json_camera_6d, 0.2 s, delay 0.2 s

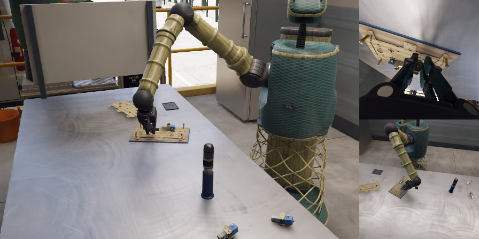R -137 40 1636, 7 53 85, -100 -2 9, 17. Base. Camera 750, -1 -92 -39
{"arm": {"position": [-0.137, 0.040, 1.636], "rotation": [-0.063, 0.848, -0.526, -0.996, -0.019, 0.089], "gripper": 0.017}, "base": [0.000, 0.000, 0.000]}

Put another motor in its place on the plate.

{"arm": {"position": [-0.137, 0.042, 1.637], "rotation": [-0.063, 0.848, -0.526, -0.996, -0.018, 0.091], "gripper": 0.000}, "base": [0.000, 0.000, 0.000]}
